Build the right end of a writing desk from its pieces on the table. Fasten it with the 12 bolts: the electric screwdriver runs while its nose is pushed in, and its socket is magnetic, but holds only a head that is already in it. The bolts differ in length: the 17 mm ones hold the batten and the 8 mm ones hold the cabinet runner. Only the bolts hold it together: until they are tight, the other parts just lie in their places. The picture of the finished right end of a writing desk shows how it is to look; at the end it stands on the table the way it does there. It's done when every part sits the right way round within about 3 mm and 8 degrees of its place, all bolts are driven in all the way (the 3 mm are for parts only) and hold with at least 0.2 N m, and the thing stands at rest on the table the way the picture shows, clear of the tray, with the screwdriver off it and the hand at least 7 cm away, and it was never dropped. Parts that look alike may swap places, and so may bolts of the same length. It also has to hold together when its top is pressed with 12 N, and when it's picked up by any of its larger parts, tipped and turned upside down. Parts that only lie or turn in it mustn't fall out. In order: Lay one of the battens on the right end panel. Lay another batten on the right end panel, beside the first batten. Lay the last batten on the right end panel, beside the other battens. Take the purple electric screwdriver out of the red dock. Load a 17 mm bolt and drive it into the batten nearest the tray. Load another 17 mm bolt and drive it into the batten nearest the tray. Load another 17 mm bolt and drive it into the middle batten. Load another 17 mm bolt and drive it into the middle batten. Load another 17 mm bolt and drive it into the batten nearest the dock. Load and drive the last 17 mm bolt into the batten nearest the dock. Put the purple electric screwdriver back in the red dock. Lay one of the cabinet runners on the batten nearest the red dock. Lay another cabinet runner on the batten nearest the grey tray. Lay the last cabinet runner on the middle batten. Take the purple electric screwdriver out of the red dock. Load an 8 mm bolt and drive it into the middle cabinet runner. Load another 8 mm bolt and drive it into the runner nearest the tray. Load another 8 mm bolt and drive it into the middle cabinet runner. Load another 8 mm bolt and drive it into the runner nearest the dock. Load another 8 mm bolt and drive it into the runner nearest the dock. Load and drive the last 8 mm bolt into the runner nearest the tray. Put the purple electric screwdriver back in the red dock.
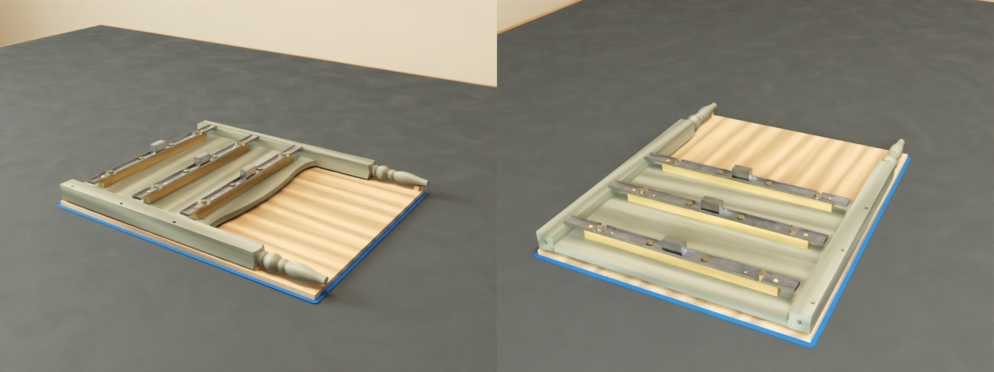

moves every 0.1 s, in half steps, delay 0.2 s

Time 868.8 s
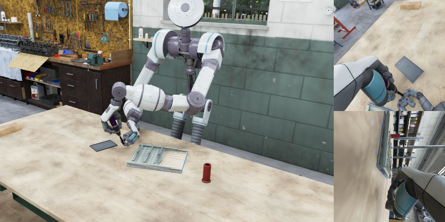C519 R438701669442553439564483425000t525550633i528566635m508555586e438671834 L427670660532591526587461530023t520470653i534428654m508425654e543632671

Rt500506496i500497499m500500499
hold
Rt501507496i501496499m500500498
Rt501507495i501496498m500500498
Rt501508495m500500497
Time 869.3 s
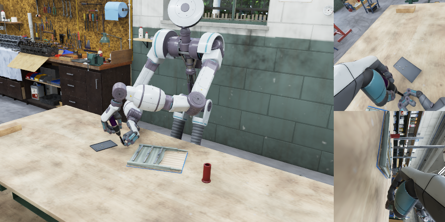C519 R438701669442553439564483425000t525550633i528565635m508555585e438671834 L428670660532591527588461528023t520470653i534428654m508425654e543632671

Ri501495498 L500496500498496499500
Rt501509495m500500498 L498494499497490497500
Rt501510494i501494497m500501498 L496488498494480493500
L495484496491472491500
Rm500501498 L494480495489470491500
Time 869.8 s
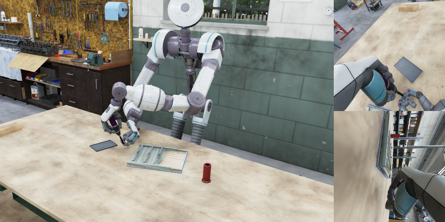C519 R438700669442553438564483425000t525550633i528565635m508555582e438671834 L427670660532591527585460533023t520470653i534428654m508425654e543632671

R502502501t502506496i500498499m500500499 L492480494490468489500
R500502500t501503499m500499502 L493480492492470490500
Ri500497499m500499504 L492480490493476492500e482474492
Rt501504498 L488480488494484495500e485466484
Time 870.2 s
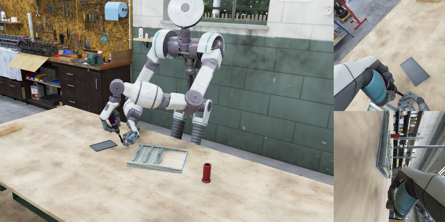C519 R438700669442553439564483425000t523552633i528564634m508556580e438671833 L426666659532590528572457554023t520470653i534428654m508425654e540630672

Rt502504498 L488480488e488464483
R502500501 L493490492
Ri501496498
Rt502505497 L500498500
